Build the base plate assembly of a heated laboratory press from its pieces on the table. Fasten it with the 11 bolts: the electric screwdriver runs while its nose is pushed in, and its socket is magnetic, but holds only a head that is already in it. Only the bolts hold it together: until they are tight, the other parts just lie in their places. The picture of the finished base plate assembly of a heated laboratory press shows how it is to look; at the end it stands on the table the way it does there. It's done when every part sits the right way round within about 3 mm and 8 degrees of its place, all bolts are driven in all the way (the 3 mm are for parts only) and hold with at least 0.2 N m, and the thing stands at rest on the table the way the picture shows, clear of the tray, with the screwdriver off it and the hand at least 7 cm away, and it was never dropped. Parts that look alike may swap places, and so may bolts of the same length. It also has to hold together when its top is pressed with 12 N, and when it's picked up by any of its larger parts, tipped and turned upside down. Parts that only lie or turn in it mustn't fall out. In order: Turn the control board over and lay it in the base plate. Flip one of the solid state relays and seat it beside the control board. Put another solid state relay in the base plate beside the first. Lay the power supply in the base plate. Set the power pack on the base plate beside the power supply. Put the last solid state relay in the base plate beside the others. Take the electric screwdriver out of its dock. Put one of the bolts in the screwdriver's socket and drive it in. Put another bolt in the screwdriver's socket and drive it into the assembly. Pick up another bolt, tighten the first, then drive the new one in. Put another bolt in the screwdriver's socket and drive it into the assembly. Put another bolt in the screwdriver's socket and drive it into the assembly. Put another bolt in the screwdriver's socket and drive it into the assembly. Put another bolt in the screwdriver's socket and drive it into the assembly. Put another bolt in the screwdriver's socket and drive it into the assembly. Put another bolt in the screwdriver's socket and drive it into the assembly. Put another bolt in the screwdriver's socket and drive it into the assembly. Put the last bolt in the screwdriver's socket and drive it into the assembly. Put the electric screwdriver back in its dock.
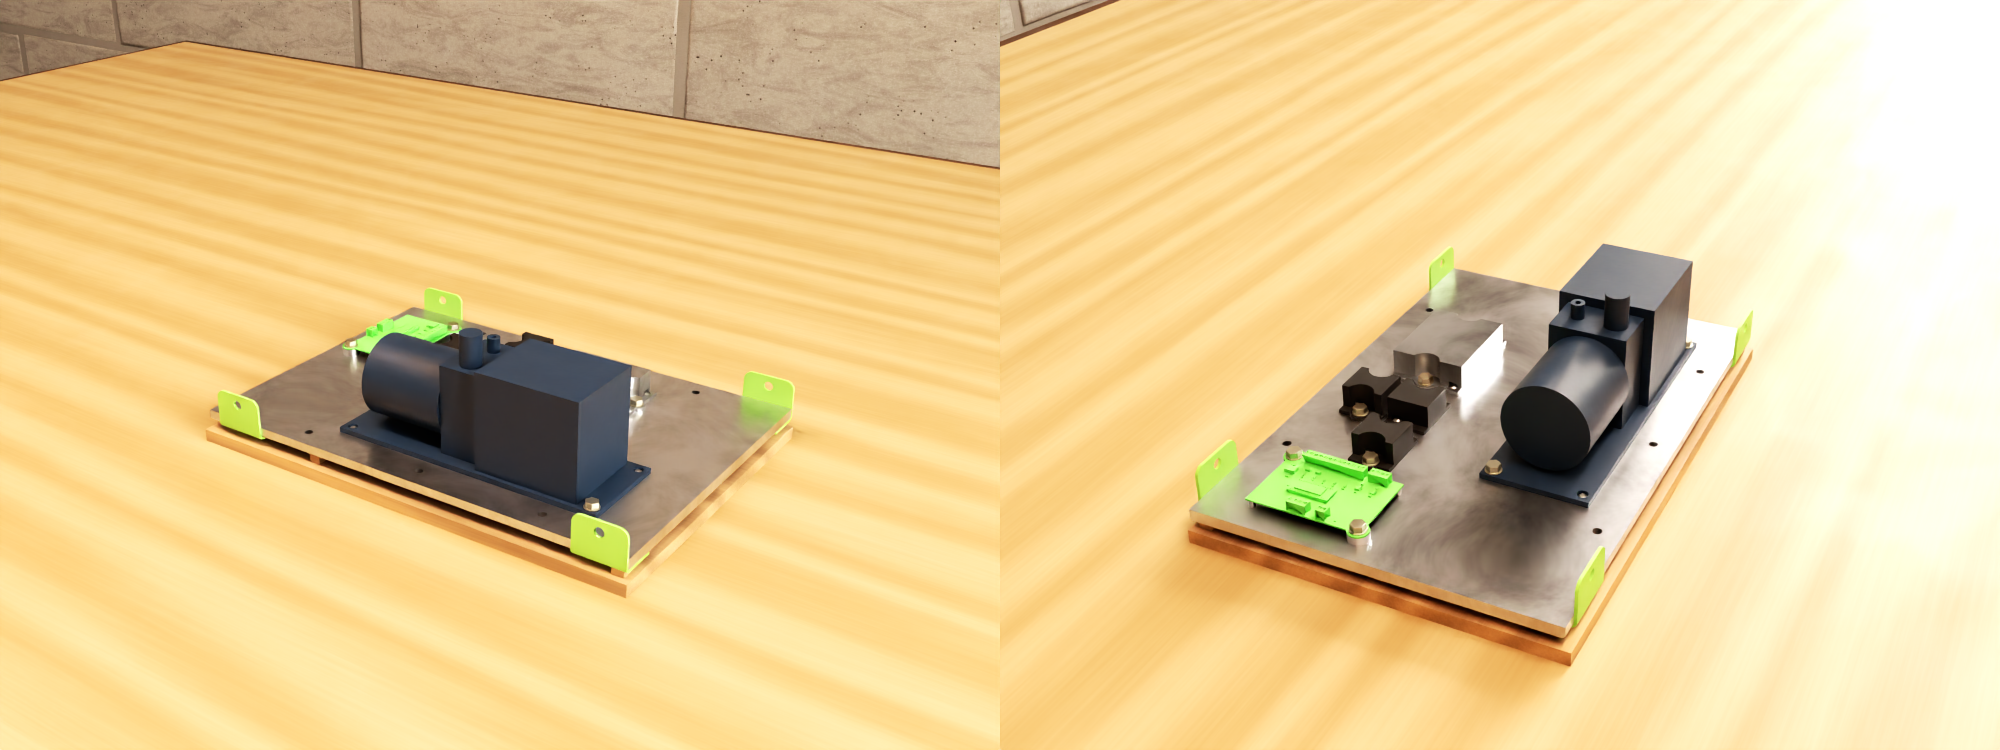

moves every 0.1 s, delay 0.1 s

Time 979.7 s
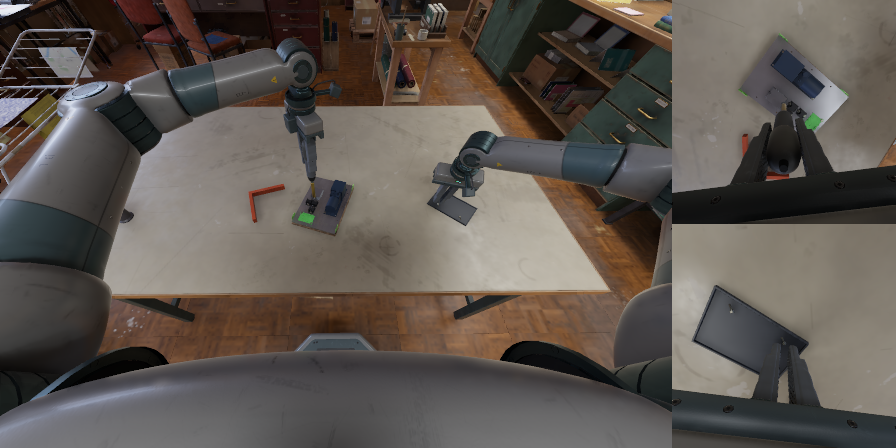C557 R595660383505598520403500525011e646564310 L483621382500600499550499413034e410558339 E499556

R500503497
R500503498 L500499499
R500503499 L500499500
R499502499
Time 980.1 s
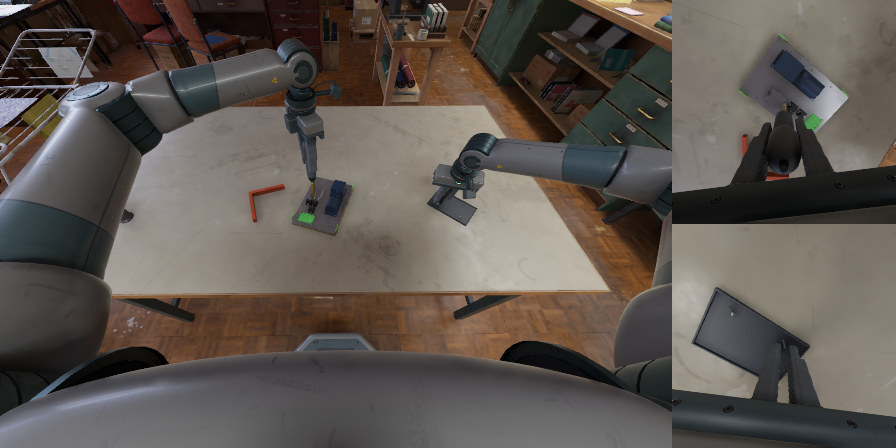C557 R595661382505598520403500525011e646565309 L483621382500600499550499413034e410558339 E499556

R500502499
R500502499
hold
R499498499
